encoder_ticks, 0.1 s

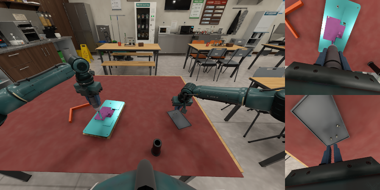R joints 89 39 -109 82 -102 57 -131, 588 -230 47, 31 0 -95, -1 100 -1, 10. L joints 78 49 -68 94 83 -103 36, 493 268 178, 0 0 -100, -12 -99 1, 36. Torso joints 346. Base. Camera 116 2 527, 79 2 -61, 2 -100 0
3056,2488,805,2977,883,2700,556,10,2932,2608,1272,3117,2989,877,2452,36,346,0,0,2048

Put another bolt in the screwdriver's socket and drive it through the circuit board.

3056,2488,804,2977,882,2700,556,10,2930,2608,1272,3117,2988,879,2452,0,346,0,0,2048
